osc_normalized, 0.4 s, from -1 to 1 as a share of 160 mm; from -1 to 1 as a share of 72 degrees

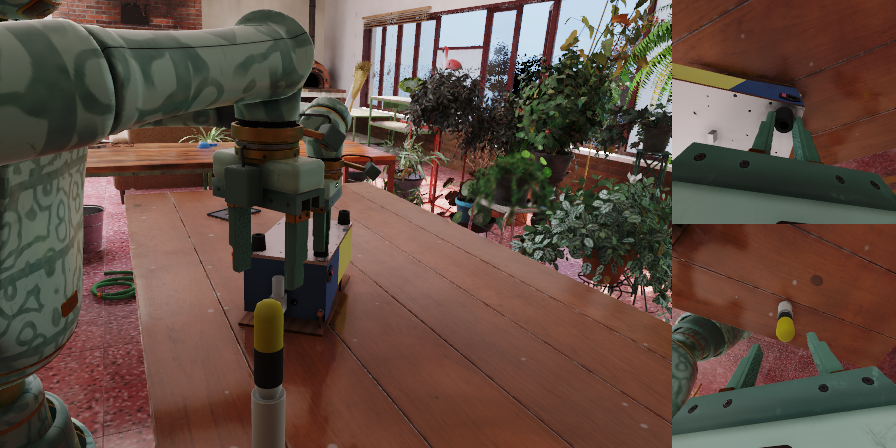R 477 -265 255, 0 1 -100, 77 -64 -1, 62. L 562 92 162, 0 0 -100, -30 -95 -1, 24. Base. Camera 493 -772 459, 10 95 -29, 99 -10 4

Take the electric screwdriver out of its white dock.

[0.000, 0.000, 0.000, 0.000, 0.000, 0.000, -0.13, 0.001, 0.003, -0.018, 0.000, 0.000, 0.000, 0.99, 0.000, 0.000, 0.000]
